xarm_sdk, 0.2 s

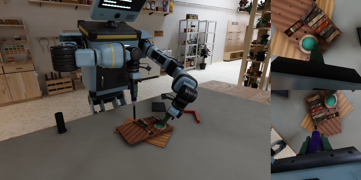R 370 -35 198, 0 0 -100, 98 -18 0, 34. L 490 75 44, -46 -27 -85, -50 86 0, 0. Base. Camera 1022 -445 472, -80 51 -31, 55 83 -3
right.set_servo_cartesian([370.1, -35.4, 198.3, 180.0, 0.0, 79.6])
right.set_gripper_position(263)
left.set_servo_cartesian([490.0, 75.3, 44.3, 180.0, -32.1, -149.8])
left.set_gripper_position(0)
base.move(0.0, 0.0, 0.0)

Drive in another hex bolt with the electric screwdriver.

right.set_servo_cartesian([370.8, -35.3, 198.7, 180.1, 0.1, 79.6])
right.set_gripper_position(156)
left.set_servo_cartesian([488.7, 76.2, 36.3, 179.6, -31.8, -149.6])
left.set_gripper_position(2)
base.move(-0.1, -0.1, 0.0)
